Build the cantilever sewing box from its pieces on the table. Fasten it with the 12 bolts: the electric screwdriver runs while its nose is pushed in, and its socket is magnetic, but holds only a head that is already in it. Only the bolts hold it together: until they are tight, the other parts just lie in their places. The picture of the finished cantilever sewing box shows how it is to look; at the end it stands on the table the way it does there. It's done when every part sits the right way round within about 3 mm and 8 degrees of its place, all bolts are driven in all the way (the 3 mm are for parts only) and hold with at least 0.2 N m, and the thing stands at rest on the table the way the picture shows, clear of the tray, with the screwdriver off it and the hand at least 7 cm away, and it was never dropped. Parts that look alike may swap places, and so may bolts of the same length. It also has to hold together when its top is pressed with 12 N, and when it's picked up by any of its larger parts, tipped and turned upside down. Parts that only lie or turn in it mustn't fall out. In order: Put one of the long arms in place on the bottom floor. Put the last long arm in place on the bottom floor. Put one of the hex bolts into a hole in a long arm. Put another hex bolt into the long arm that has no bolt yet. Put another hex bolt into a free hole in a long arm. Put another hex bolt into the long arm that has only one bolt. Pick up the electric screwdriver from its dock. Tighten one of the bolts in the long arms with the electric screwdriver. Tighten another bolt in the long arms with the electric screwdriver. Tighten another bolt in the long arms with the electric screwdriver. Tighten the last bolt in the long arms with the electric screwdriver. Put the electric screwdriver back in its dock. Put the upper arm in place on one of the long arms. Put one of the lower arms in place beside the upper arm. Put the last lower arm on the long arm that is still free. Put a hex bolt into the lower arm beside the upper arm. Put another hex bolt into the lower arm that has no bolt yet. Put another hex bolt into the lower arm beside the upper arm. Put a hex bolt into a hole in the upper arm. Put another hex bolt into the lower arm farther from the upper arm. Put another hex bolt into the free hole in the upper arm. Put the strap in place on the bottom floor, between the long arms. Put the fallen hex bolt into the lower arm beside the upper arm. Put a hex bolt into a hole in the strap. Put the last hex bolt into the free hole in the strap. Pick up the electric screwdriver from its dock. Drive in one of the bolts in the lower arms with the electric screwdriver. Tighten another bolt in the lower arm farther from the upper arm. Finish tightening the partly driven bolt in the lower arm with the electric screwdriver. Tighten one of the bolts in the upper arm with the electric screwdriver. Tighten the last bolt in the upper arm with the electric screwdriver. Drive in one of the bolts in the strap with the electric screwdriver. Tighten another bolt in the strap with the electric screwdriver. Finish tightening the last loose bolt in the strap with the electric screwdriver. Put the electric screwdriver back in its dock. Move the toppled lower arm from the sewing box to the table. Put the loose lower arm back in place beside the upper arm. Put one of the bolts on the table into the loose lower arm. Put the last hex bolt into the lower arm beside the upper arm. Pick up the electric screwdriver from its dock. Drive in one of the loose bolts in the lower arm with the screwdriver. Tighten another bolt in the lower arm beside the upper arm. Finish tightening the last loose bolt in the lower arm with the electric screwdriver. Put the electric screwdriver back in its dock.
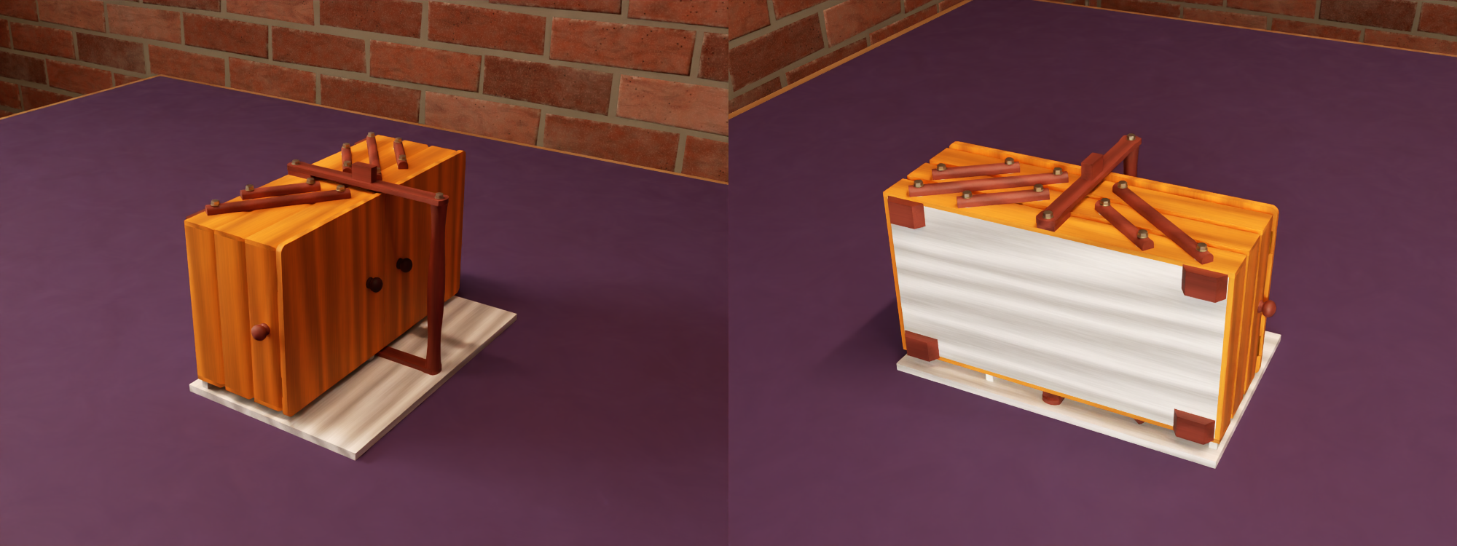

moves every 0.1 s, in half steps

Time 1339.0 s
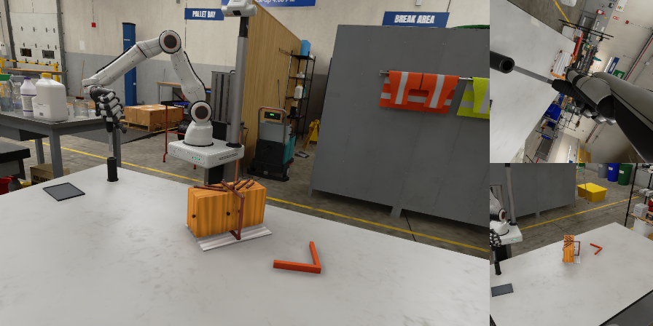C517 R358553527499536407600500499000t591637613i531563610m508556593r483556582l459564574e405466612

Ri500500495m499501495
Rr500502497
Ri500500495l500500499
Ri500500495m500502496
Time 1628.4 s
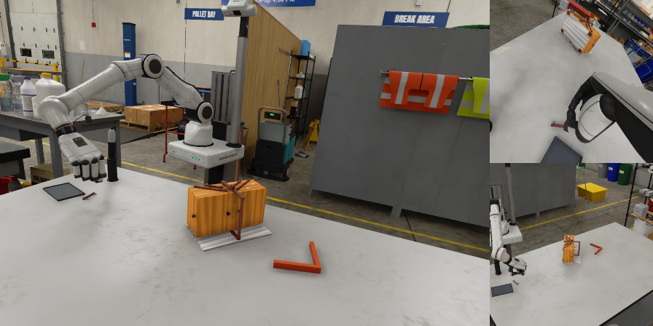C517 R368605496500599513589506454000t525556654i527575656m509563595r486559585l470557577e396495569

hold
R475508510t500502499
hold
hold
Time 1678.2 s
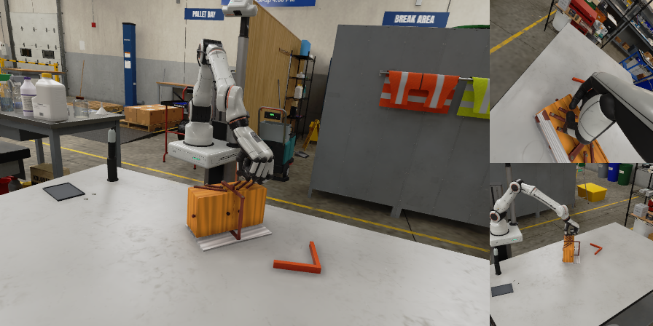C517 R513583474488599505588513454000t524550655i526581656m509562598r486558587l470556578e460475573

R489478481m500498505r500501504l500499502
R486486476m499499504r500500503l500500502
R487492480m499500503r500500503l500500502
R491494487m500501503r500499502l501500502
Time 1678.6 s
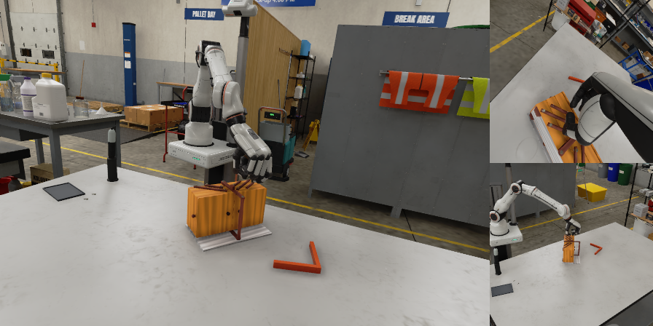C517 R511580469488599505588513454003t524548654i525585656m509560603r486559591l469556581e459477571

Rm500501502r500499502l501500502
Rm500501502l501500503
Rm500501501r500499502
Rm500501501
hold
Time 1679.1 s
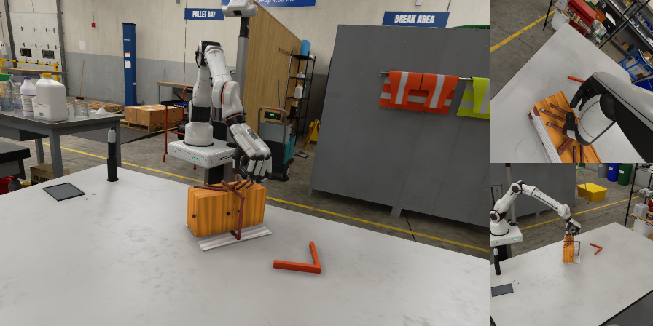C517 R510580469487599505588513454004t524548654i525585656m509562605r486557594l470556584e459478570

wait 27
R499494502t500503500i500497500
R500480500t500502500i500499500r500500499
R500464500t500504499i500497499m500500496r500500496l500500497
R499450502t500503499i500497499m500499495l501500496
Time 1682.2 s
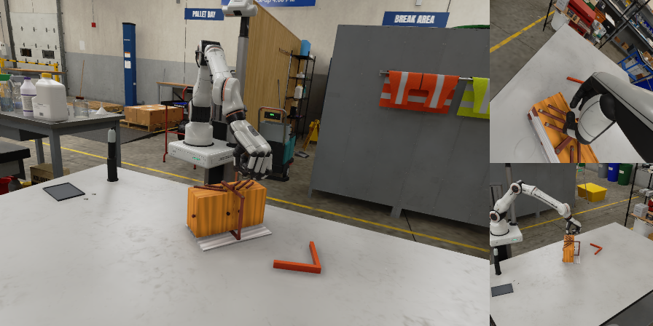C517 R511576468487599505588513454000t524551654i526583656m509562604r486557593l470556584e459477571

R498440501m500500495r500500496
R498428501t500502499i500498499m500500495r500500496l501501496
R499422502i500498499m500500495r500500496
R501420502t500502500m500500496r500501496l500501497
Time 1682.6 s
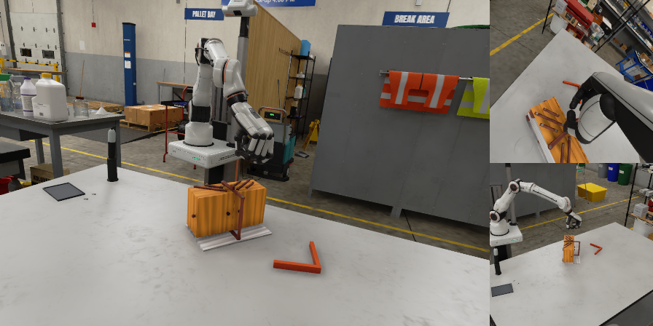C517 R510564468488599504588513454000t524554653i526580655m509562598r486557588l470556579e458474574

R501420502m500500496r500501496l500501497
R499430504i500499500m500501497r500501496l500501497
R497444503t500498502i500502502m500500505r500499504l500499504
R497456503
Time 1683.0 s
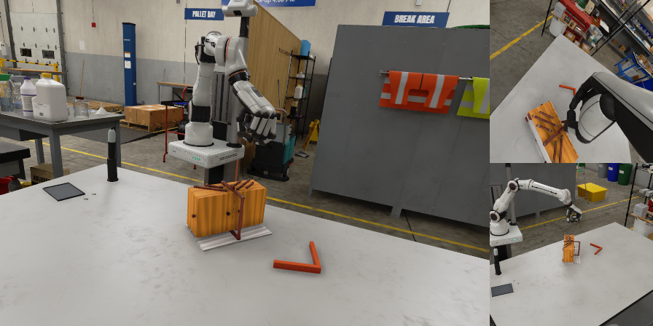C517 R510548468488599504588513454000t525555653i526578655m509562593r486558583l470558575e457473576

R499466504t500498501
R499482504m500500503r500500503l500500502
Rm499500503r500500503l500500502
R499498502m499500503l500500503
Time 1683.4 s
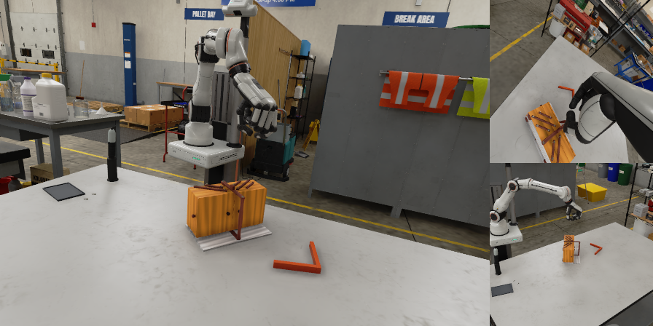C517 R510543469487599505588513454000t524553655i526581657m509561601r486557591l470556581e457473576

Rm500500503r500500503
Rm500500503l500500502
Rm500501503l500499501
B495498500
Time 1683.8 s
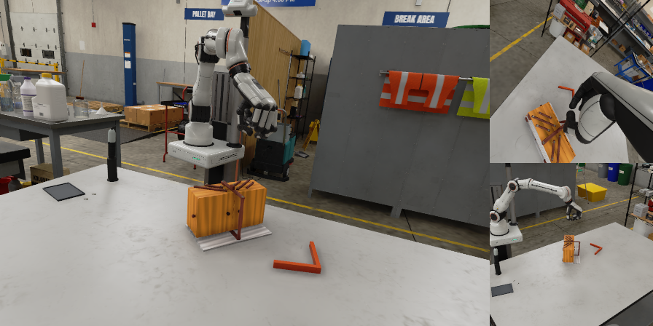C517 R510543469487599505588513454000t524553655i526581657m509561604r486557593l470556584e457473576

B487494500
B482492500
B486494500
hold
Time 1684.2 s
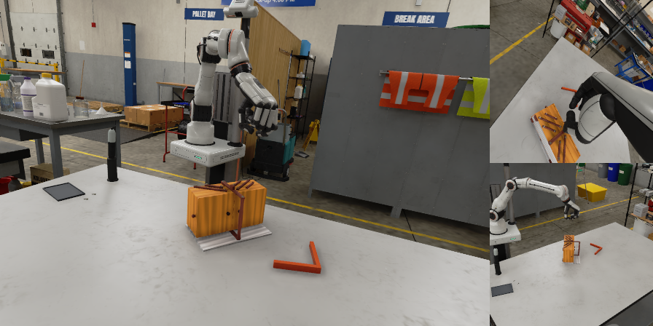C517 R512542476487599505588513454000t524553655i526581657m509562605r486557593l469555584e458473582

hold
hold
hold
hold
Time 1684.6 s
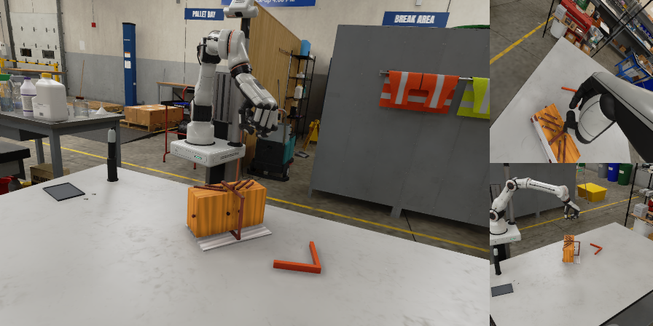C517 R511543475487599505588513454000t524553655i526581657m509562605r486557593l469555584e458473582

hold
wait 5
R499502502
R499512502e501516498
R499526504e501532498
